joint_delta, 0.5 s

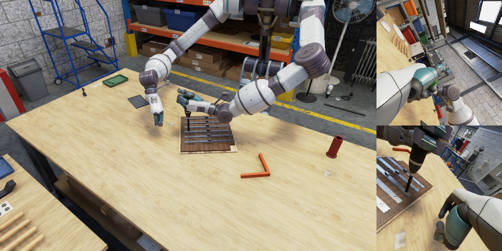R joints 43 44 -27 87 66 -60 -27, 734 -346 61, 1 0 -100, 77 64 1, 0, tips 24 43 133, 27 74 136, 8 54 93. L joints 92 15 -124 81 -102 -50 -83, 642 -249 232, -38 -90 22, -92 38 -4, 0, tips 85 -117 98, 31 -59 103, 7 -54 94. Torso joints 523. Base. Camera 1591 313 844, -70 -39 -60, -47 88 -3

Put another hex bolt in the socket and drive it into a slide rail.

R500500500501500500500501t500500500i500499500m500501499 L493505509508524510466500t498499500i500501497m500499496 B500500500
